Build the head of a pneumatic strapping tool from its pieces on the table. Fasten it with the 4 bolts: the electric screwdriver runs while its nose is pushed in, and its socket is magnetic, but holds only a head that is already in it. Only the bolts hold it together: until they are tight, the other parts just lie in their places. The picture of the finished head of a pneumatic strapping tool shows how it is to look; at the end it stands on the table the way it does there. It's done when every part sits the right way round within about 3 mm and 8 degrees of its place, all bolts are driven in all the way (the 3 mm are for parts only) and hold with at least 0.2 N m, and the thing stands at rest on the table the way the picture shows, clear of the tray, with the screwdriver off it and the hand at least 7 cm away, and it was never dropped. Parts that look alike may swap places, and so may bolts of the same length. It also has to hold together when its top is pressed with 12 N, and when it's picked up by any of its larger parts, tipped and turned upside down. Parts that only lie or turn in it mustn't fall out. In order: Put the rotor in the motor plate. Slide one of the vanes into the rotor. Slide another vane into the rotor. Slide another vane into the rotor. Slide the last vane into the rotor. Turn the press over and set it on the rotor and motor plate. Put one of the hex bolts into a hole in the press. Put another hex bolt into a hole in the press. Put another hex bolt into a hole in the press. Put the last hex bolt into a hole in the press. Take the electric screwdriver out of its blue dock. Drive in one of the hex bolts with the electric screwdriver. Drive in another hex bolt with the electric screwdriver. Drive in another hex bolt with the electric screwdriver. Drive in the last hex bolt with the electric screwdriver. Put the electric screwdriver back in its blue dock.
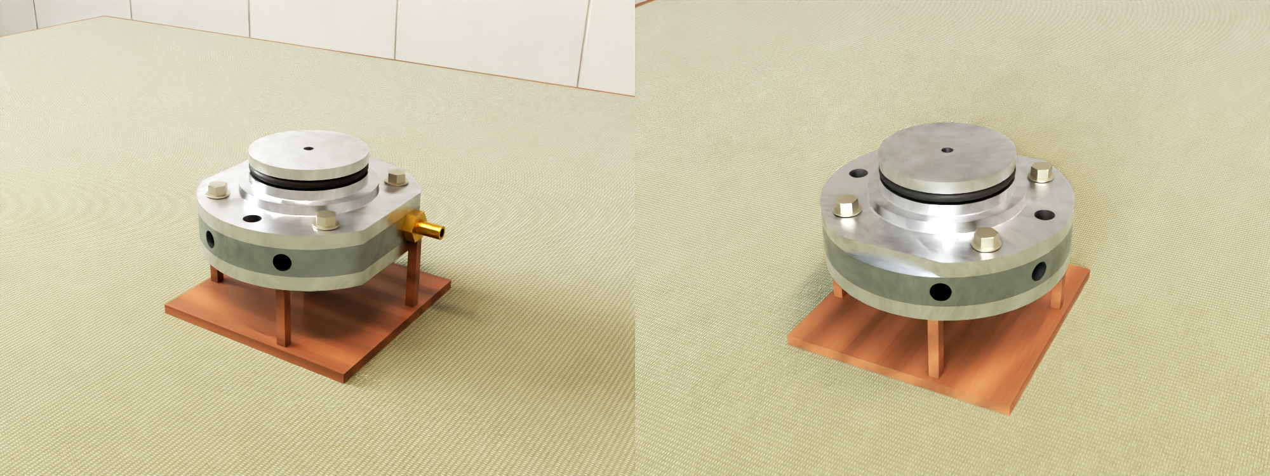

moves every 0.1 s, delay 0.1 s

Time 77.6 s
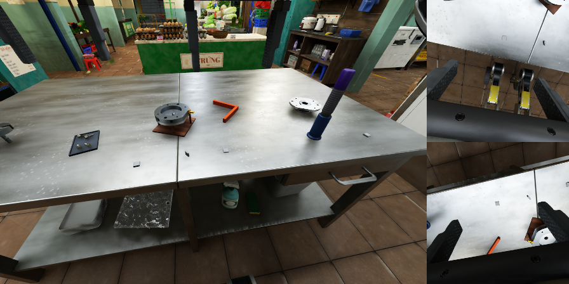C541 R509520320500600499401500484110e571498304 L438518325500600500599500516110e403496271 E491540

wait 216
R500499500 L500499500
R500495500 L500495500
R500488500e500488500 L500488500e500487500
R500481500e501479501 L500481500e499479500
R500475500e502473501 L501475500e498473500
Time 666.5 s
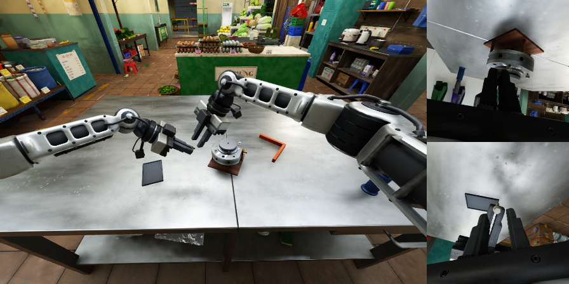C540 R487586350452587492558525422025e566541306 L482595349576564513482501598005e396550285 E500540

hold
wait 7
R500500500500500500503
R499502500499502499500
R497504499498504499494
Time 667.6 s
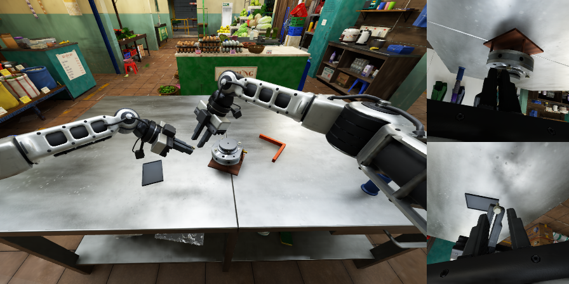C540 R487586350452587492558524422028e566541306 L482595349576564513482501598005e396550285 E500540

R496507499497505499500
R495509499497505499500
R495509500497504499500
R496508500498503500500
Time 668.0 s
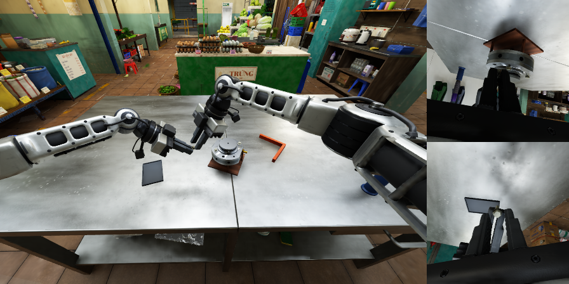C540 R485589349453588491552520417020e564542306 L482595349576564513482501598005e396550285 E500540

R497506499499502500500
R498503499500501500503
R499501500
R500500500500500500496
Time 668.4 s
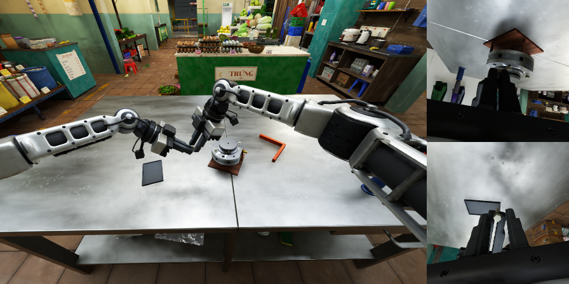C540 R484591349453588491550519416023e563543306 L482595349576564513482501598005e396550285 E500540

R500500500500500500477
hold
hold
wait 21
L500500500500500500519
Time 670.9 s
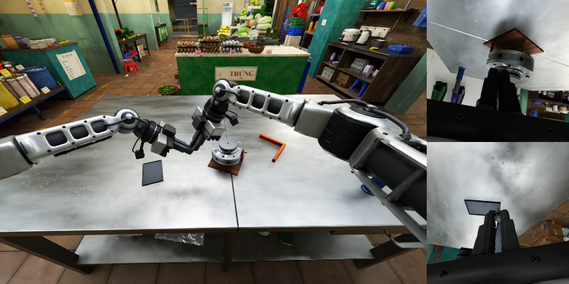C540 R484591349453588491550519416009e563543306 L482595349576564513482501598005e396550285 E500540

hold
hold
hold
R501499500
R502497501 L497498500
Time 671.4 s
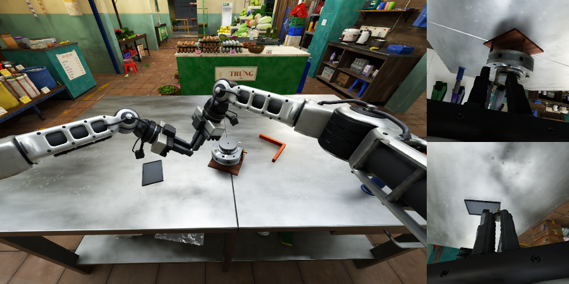C540 R484591349453588491550519416009e563543306 L482595349576564513482500598024e396550285 E500540

R504495501501499499500 L492495498499500502500
R509495501503495498500 L485493496499500505500
R515496502506489497500 L479493493498500510500
R524499503509481495500 L475492489497500517500
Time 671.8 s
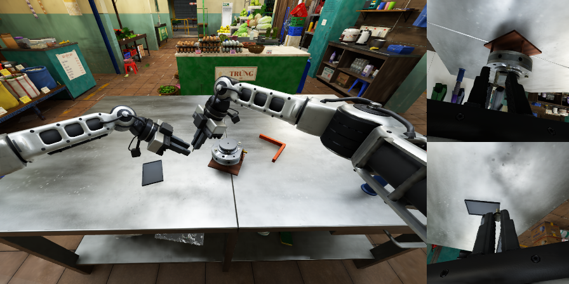C540 R486590350454588492553520418009e564542306 L478593348574567513482501598024e395548284 E500540

R531503503512475492500 L471492487496500522500
R535506503513470490500 L468493485496500526500
R536508503514467489500 L466494485495500528500
R537508503513465489500 L467494484495500528500e505473505
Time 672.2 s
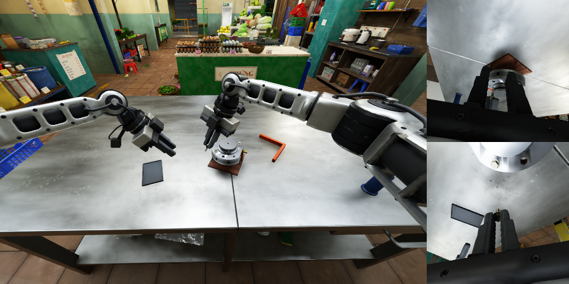C540 R498591351467594493580524445009e569540305 L466590343550586509482500598024e392538283 E500540

R537508504511465489500 L469493484495500527500
R534509504508464489500 L472493486495500525500
R529509504507465489500 L478494489496501520500
R523509503505469489500 L485496493497501513500
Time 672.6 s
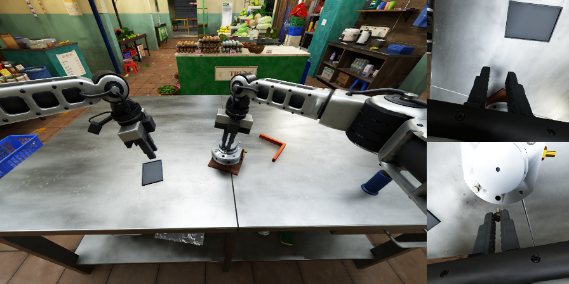C540 R513594352485599496599515498009e573538305 L453586336513599503482500598024e394528285 E500540

R515509502504475491500 L492498496498500507500
R507506502502483494500 L497500498
R502503501501490497500 L500500499500500501500
R500501500 L500500500
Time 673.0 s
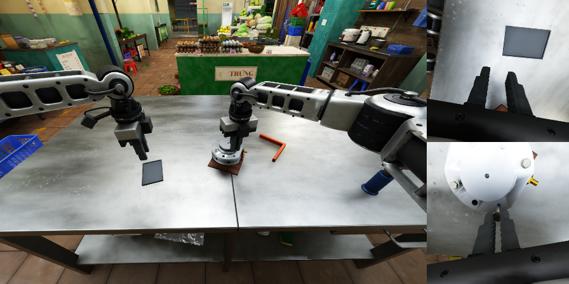C540 R521598353499600499594502535009e573537305 L449585334501600500482500598024e395526286 E500540

hold
R500500500500500500500
R500500500
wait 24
R500501500
R500502500
